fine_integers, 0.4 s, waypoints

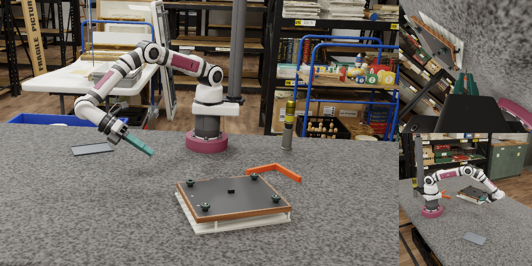R 370 -170 110, 7 84 -53, -77 -30 -57, 6. Camera 1596 27 608, -94 -3 -33, -5 100 4
36963,-17024,11023,-19438,9539,4383,606

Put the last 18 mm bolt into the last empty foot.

40401,-12510,11238,-17015,11342,6387,1
